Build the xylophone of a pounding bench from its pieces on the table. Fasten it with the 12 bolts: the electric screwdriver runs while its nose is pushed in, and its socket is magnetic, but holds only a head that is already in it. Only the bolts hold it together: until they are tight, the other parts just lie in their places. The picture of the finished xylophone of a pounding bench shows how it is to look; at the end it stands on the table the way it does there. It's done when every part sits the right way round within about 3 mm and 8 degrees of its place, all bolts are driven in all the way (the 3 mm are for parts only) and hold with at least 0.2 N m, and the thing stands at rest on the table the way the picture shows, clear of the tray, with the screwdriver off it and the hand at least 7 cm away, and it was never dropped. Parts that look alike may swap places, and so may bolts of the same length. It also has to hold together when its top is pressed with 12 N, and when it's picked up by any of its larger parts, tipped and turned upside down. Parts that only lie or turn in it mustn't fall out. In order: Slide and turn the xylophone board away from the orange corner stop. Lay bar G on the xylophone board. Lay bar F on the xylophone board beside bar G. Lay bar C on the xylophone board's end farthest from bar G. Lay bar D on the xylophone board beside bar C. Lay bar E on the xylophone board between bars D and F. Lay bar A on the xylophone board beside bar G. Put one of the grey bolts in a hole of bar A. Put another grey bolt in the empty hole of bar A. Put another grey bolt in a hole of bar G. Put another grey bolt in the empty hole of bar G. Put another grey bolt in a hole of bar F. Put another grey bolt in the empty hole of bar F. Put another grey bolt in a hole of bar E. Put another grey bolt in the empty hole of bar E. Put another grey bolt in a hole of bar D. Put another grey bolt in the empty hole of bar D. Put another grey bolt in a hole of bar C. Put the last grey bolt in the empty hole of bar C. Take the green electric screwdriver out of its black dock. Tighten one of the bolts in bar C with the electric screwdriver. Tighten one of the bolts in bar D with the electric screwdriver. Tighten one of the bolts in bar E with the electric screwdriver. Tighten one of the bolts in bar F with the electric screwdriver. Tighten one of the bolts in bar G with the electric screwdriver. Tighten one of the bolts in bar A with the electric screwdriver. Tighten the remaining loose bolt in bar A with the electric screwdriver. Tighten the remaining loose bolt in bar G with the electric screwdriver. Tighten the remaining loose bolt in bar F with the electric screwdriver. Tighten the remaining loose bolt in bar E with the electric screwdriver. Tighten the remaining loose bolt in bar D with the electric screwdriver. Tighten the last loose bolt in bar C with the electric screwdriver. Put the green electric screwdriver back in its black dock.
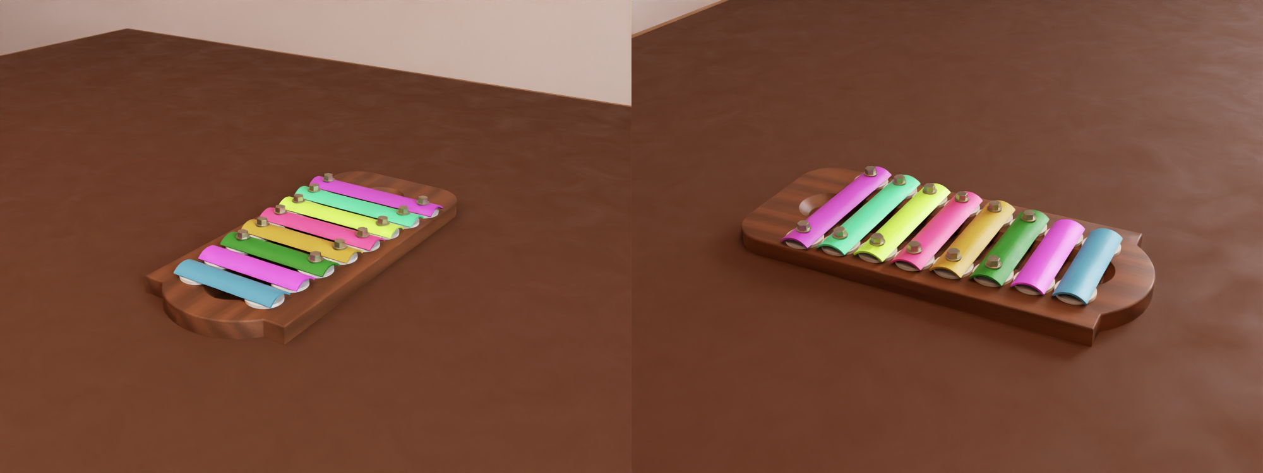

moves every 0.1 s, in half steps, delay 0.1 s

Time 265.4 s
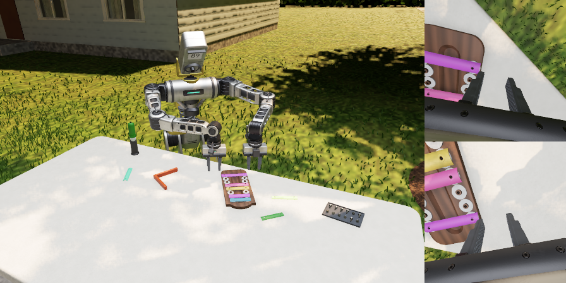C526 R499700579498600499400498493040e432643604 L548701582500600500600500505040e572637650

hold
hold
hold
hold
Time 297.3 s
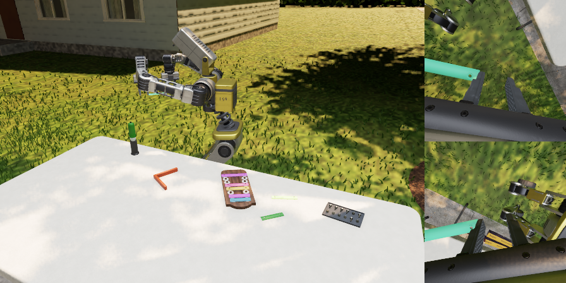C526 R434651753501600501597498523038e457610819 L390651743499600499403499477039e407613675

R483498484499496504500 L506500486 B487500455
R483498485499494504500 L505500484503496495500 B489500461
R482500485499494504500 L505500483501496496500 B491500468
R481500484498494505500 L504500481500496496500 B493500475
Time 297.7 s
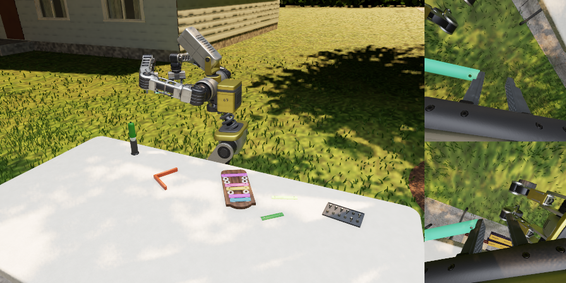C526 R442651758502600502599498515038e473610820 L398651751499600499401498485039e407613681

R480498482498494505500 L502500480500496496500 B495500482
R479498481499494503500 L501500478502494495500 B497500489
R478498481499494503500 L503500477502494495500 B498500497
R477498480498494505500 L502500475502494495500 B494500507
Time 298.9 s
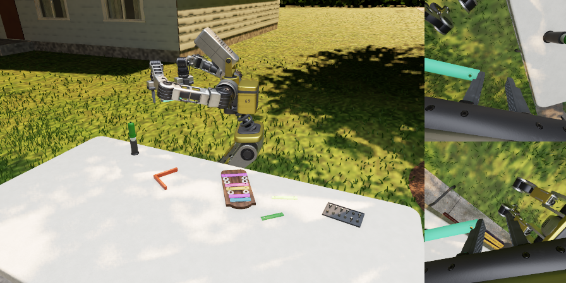C526 R461651716502600502585497553038e473609785 L423651692499600500415499447039e451614628

R491498479497496507500 L512500488501496496500 B436496576
R492500483496496504500 L511500493 B435495577
R493498486 L512498500 B435495577
B437495576
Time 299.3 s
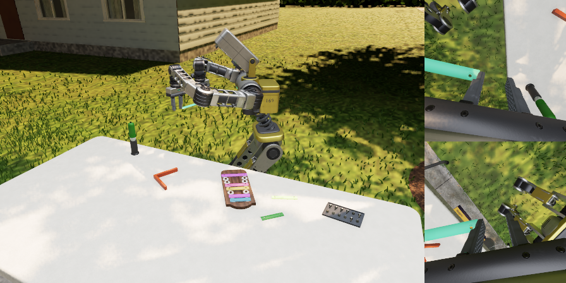C526 R489651693501600502567497574038e483609762 L459651660499600499432499427038e500615604

R492498495 L505500512 B439496573
R490498499495502503500 L501500518 B443496568
R491498502495504503500 L499500524503504496500 B448497562
R490498508495504503500 L497500530503506497500 B454498555
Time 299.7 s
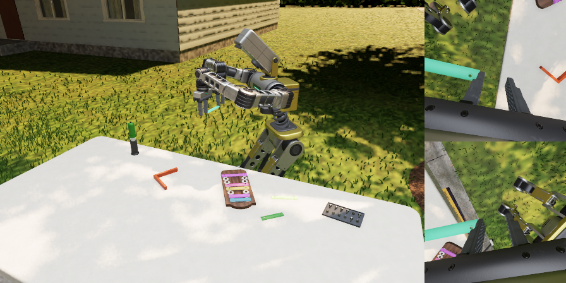C526 R517651681500600503552498586038e497609748 L494651643499600499449499414039e546615597

R488500511495506503500 L491500535503508497500 B461498547
R487500512495508502500 L487500538503508497500 B468499538
R485500516495508502500 L484502541503508497500 B477499528
R487498516495508502500 L482502542505510498500 B486500517
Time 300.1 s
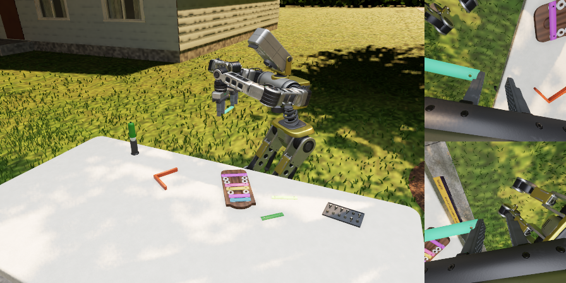C526 R533651682500600502545498589038e505609746 L513651642500600499455499411039e569614601

R484498517497510501500 L480502546505512498500
R485498518497510501500 L482500545503510499500 B500500502
R489500510495506502500 L488500536503508499500 B502500502
R493498501 B503500505
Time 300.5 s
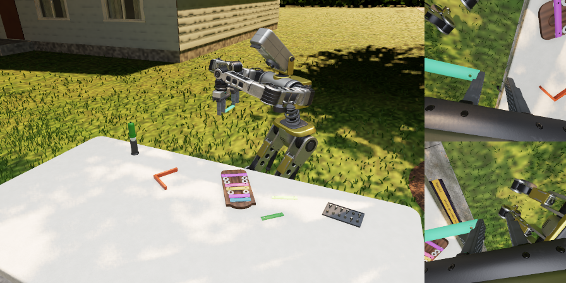C526 R531651685500600502549498587038e505610750 L509651647499600498451498413039e567614606

R495498491 L503500512 B504500507
R495498487 L506500507505500498500 B505500509
R497498488 L507500508 B506500511
R497498488 L507500508 B507500512
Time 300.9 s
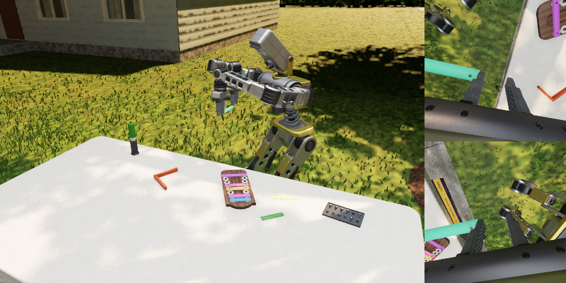C526 R530651682500600502547498588038e501610746 L509651643499600499453498412039e567614604

R497498487495498502500 L506500505504500497500 B508500514
R496498487 L505500507 B509501515
R497498487 L507500508505500498500 B509501516
R498498487497500501500 L507500508 B509500516
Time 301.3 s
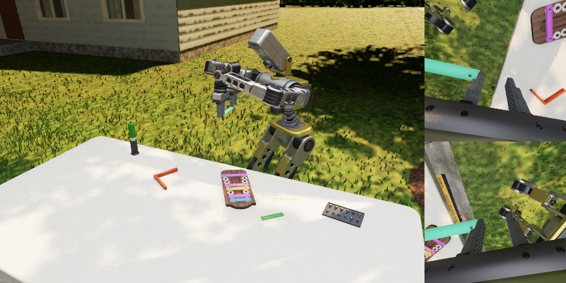C526 R528651675500600502541498591038e497610739 L510651634500600499459499409039e570614599

B510500516
B511500517
R496500491495500501500 B510500517
L504500512503500499500 B510500517
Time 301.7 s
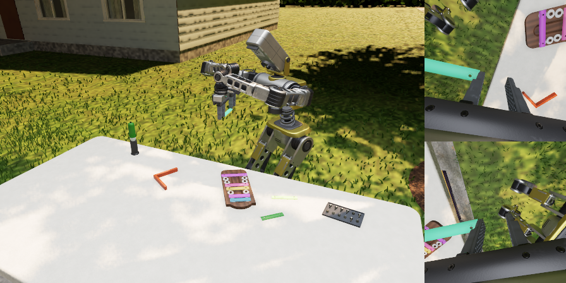C526 R526651669500600503537498593038e491610730 L510651628500600499463499407039e571614595

L503500514 B510500516
B509500515
R495498492 L500500514 B508500514
L501498517506504499500 B507500512
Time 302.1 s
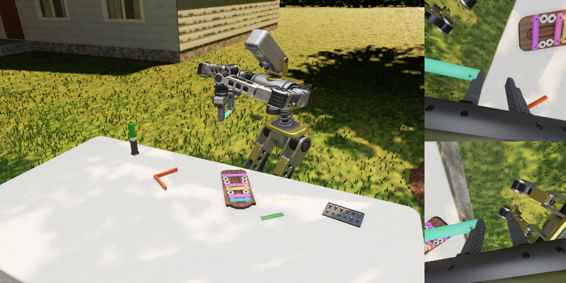C526 R524651664500600502532498595038e487610723 L510651622500600498468498405039e573614592

R496498495 L499498516 B507500511
R495498494494502501500 L497500518 B506500510
R495498494 B505500508
R496498495 L497500518 B504500506
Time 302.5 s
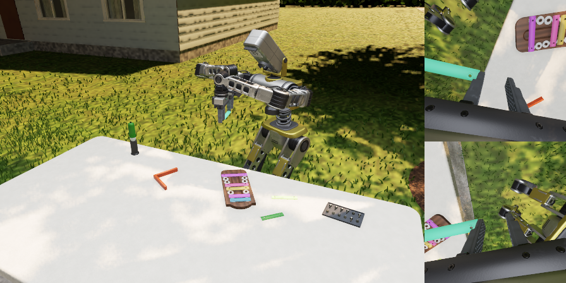C526 R523651661500600502530498595038e484610719 L510651618500600499470499405039e574614590

R496498495494502501500 L496500519504504498500 B502500504
R495498496 L496500519
R496496495496502502500 B503500504
R498498489 L504500511e504494498 B509500514
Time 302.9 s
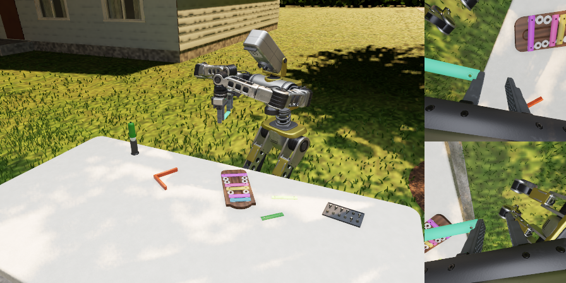C526 R522651660499600502530498595038e482610718 L509651618500600498470498405039e573614590

R502500477496496499500 L512502497506498499500 B516501526
R507500468496492499500 L523502487506494499500 B523501538
R512498466496490502500 L530500485506492499500 B530501549
R515498468496490502500 L529500488506492500500 B535502558
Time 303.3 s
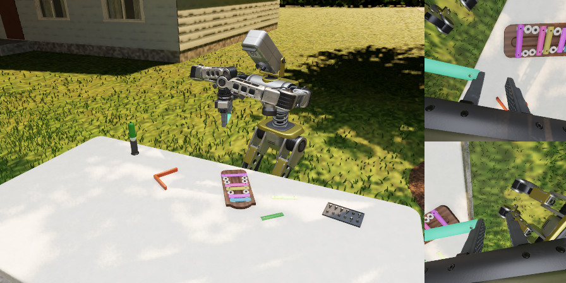C526 R522651643499600502514498599038e475609695 L516651599500600499485499401039e583613580

R513498471494492500500 L528500491504492498500 B539502565
R513500473494494500500 L526500495504492499500 B542503570
R510500478494494500500 L518500500 B545503574
R511498481 L514500505506498501500 B546503575
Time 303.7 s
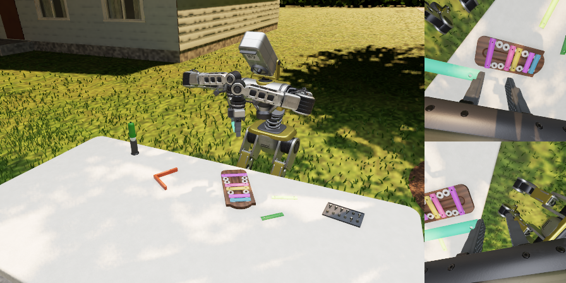C526 R525651613499600502487498599038e468609654 L531651569500600499512499401039e601614566

R508498487494498499500 L506500508504498499500 B545503574
B542503571
R501498493 L493498513503502501500 B539503566
R497498495497502499500 L484498514503504503500 B535502559
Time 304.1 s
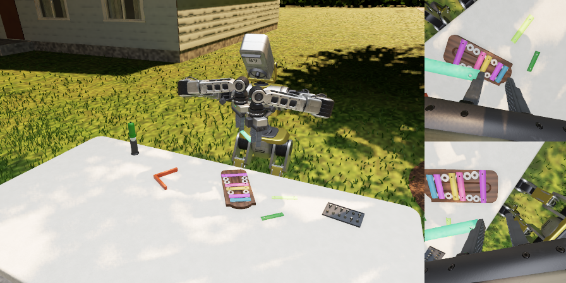C526 R532651587499600501465498594038e468609614 L548651545501600499535498406039e617614557

R492498497497506499500 L476498514505506502500 B530501550
R487498498495508498500 L467500516504508501500 B524501540
R482498502495508497500 L461500516503510501500 B517501528
R480498502495510497500 L455500517503512503500 B510500516
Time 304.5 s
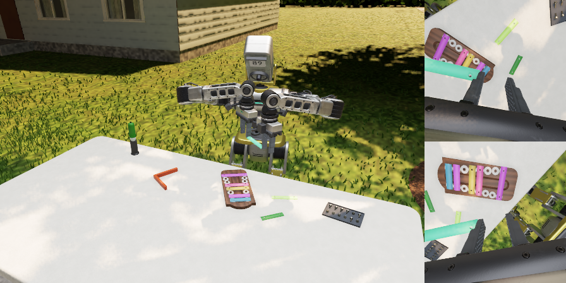C526 R535651574498600502458497591038e468609593 L554651533501600499542499409039e621613553

R478496504495510497500 L450498515505512503500
R478496503495510497500 L452498516504512501500
R484498500495508497500 L463500516502510501500
R495498495 L478500512
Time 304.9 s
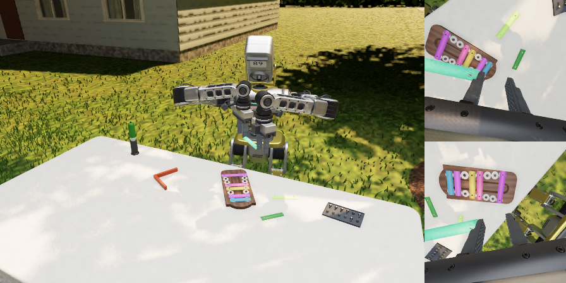C526 R531651575499600502463498593038e463609595 L547651534501600499536498407039e614613553

R500498492 L488500511
hold
L490500511
hold
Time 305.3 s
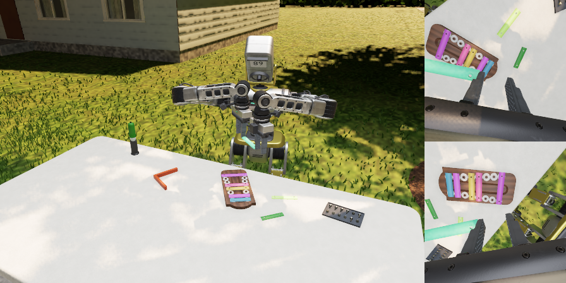C526 R530651575498600502463498593038e463610595 L547651534501600499536498407039e614613553

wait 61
L493500512
R500502494 L493502514505500503500
R499506494495494497500 L496508516505496503500
R488518495495484497500 L498524523504486501500
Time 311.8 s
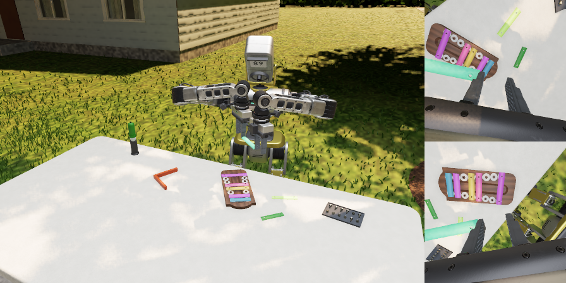C526 R530652575498600501463498593038e462610595 L546652534501600499537499407039e614613553

R478530495497476497500 L500536531502478501500
R472540497498470499500 L500544539503472503500
R468544498496468499500 L500544541505468503500
R470546495495466497500 L498546542505466503500
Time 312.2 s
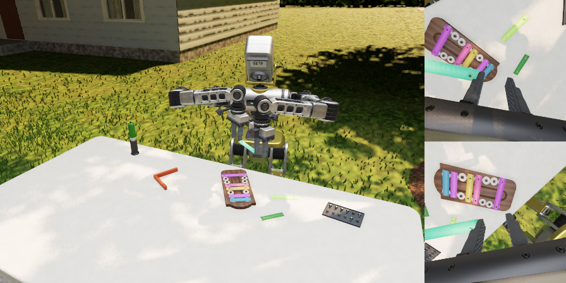C526 R524659576498600502446497584038e456616598 L548660539501600498554498416038e618617552

R469548493495464497500 L498546542505466503500
R473550492497464497500 L499544544503466503500
R477548491497466497500 L497544546503466503500
R479548489497466497500 L493544547503466503500
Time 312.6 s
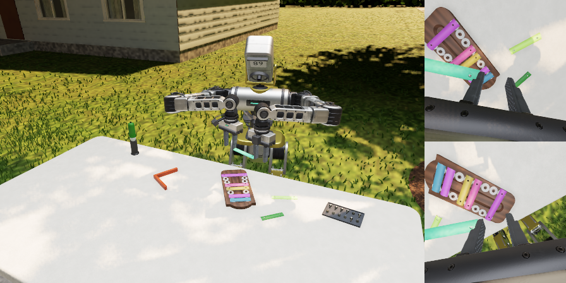C526 R517670576498600501426498567038e450624603 L549670546501600498574498433039e621621552

R481546488495464497500 L491542548503466503500
R483544490495464497500 L491542548503466503500
R483542492497464497500 L491546548503466505500
R483544492497464495500 L489548548503466505500
